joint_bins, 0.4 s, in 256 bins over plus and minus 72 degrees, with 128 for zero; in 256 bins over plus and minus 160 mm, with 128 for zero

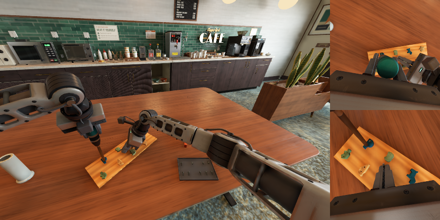R joints 64 5 -67 60 -98 66 -46, 524 103 23, 1 59 -81, 100 0 2, 3. L joints 89 43 -78 110 -111 98 -97, 488 186 171, 38 14 -91, 34 -94 0, 33. Torso joints 315. Base. Head -10 31. Camera 126 -17 453, 85 -15 -51, -18 -98 0

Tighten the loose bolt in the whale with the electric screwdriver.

128 128 128 128 128 128 128 13 128 128 128 128 128 128 128 52 128 128 128 128 128 128
